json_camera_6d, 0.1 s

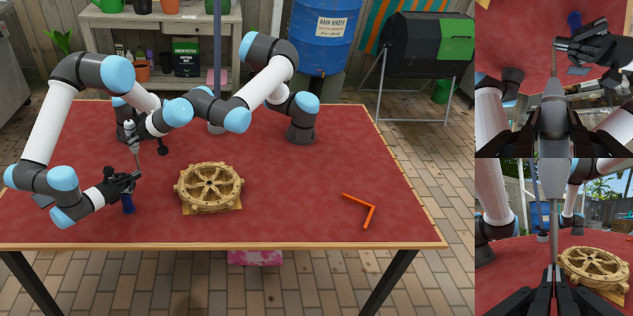R -375 65 1207, 60 -42 68, 79 42 -44, 2. L -348 -68 1110, -68 22 70, -52 54 -66, 37. Camera 1001, 4 -76 -65
{"right": {"position": [-0.375, 0.065, 1.207], "rotation": [0.099, -0.801, -0.591, 0.791, 0.423, -0.441], "gripper": 0.002}, "left": {"position": [-0.348, -0.068, 1.110], "rotation": [0.522, 0.814, 0.253, -0.518, 0.539, -0.664], "gripper": 0.037}}

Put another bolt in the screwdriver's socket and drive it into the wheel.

{"right": {"position": [-0.375, 0.065, 1.207], "rotation": [0.099, -0.801, -0.591, 0.792, 0.423, -0.441], "gripper": 0.000}, "left": {"position": [-0.347, -0.066, 1.111], "rotation": [0.523, 0.813, 0.255, -0.516, 0.540, -0.665], "gripper": 0.027}}
